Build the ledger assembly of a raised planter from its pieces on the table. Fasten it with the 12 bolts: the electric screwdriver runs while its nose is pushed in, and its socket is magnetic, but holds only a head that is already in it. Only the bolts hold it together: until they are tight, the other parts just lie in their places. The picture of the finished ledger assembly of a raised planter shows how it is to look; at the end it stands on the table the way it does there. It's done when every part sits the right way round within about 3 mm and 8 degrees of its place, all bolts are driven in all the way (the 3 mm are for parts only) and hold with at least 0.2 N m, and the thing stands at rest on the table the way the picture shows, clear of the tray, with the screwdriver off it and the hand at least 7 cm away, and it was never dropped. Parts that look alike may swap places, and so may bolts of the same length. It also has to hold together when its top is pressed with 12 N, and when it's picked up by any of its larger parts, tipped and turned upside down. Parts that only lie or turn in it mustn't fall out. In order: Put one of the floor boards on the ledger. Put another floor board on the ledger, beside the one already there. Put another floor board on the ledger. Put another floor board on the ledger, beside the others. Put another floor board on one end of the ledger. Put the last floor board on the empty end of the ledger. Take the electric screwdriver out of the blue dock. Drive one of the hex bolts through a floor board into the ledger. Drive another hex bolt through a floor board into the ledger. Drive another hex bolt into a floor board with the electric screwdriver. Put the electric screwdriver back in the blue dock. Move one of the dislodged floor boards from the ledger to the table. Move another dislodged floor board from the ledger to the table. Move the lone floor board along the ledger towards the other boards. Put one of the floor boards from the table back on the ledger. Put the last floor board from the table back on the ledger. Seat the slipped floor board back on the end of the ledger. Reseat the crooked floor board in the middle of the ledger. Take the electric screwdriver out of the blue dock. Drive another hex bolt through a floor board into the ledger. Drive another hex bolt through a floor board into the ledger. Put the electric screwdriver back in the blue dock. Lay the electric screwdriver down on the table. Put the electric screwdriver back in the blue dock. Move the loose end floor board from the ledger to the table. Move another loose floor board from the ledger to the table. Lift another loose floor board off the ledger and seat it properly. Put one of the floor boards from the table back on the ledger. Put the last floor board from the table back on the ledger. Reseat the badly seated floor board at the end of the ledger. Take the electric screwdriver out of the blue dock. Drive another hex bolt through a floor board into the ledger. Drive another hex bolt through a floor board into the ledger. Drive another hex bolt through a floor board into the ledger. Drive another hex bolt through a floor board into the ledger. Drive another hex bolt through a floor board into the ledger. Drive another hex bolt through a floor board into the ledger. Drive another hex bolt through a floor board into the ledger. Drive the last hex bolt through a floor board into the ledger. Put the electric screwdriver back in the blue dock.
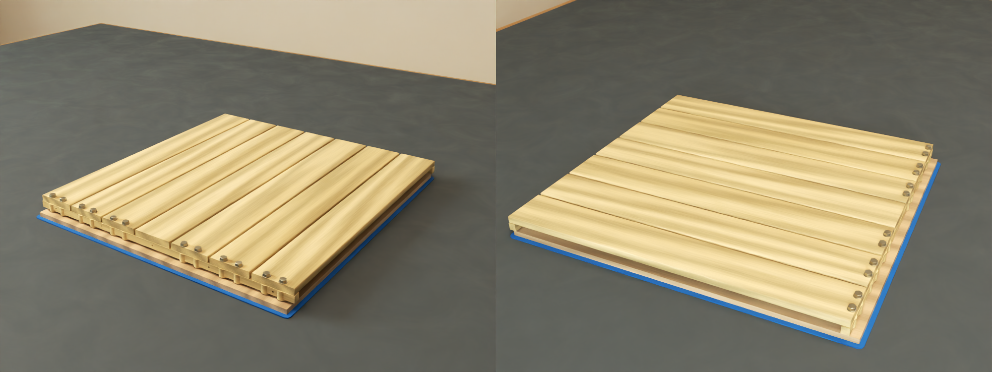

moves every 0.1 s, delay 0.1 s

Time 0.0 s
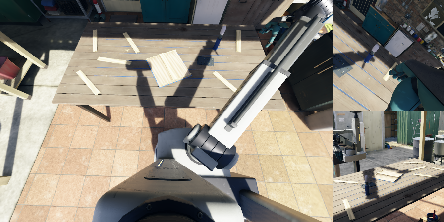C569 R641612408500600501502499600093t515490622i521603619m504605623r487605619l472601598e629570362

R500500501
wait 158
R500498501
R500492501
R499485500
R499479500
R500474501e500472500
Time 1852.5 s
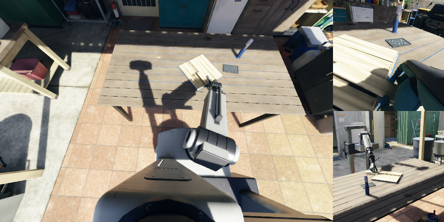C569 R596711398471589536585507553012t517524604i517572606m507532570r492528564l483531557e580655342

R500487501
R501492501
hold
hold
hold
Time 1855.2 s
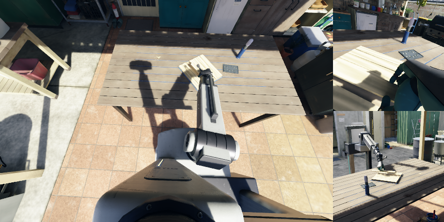C569 R579707427480591537585497553012t516524604i517572606m507532570r492528564l483531557e565654366

R481512530501500497500
R487513522501500498500t501509497
R492513513
R496509506
hold
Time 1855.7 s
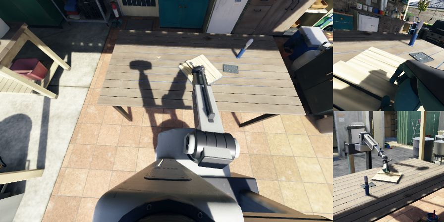C569 R574712435483591538585494553013t517524604i517572606m507532570r492528564l483531557e558661376

hold
R501500500
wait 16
R501501501
R501502501499501501500
R501502501
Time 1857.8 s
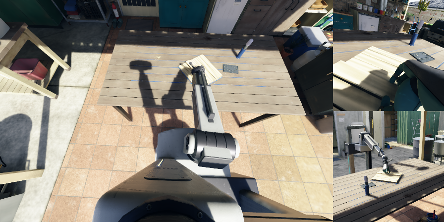C569 R574713435482591538585495552013t517524604i517572606m507532570r492528564l483531557e558661376

R501502501499501501500
hold
hold
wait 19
Rt500509498
hold
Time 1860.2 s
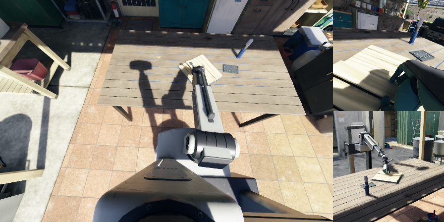C569 R574713435482591537585496552013t517524605i517571605m507532570r492528564l483531557e559661377

hold
hold
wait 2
Rt501510496
hold
hold
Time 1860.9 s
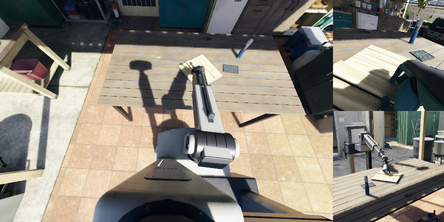C569 R574713435482591537585496552013t517524605i517571605m507532570r492528564l483531557e559661377

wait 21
Ri501491496
hold
R500501500
R500502500
R500502501
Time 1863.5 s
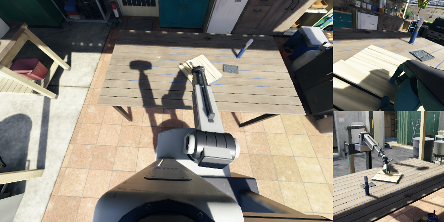C569 R574714435482591537585496552013t517524605i517571605m507532570r492528564l483531557e559661376

R500501501
R500501500
R501501500
R501502501
R500502501
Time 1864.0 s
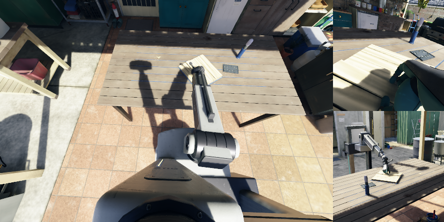C569 R574715435482591537585496552013t517524605i517571605m507532570r492528564l483531557e559662377

R500502500
R500502500
R501503501
R501500500
hold
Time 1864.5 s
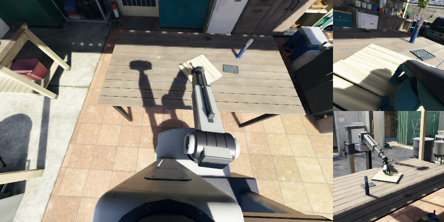C569 R574715435482591537585496552013t517524604i517571605m507532570r492528564l483531557e559662377

R500500501
hold
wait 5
Ri502490497
hold
Rt500509497
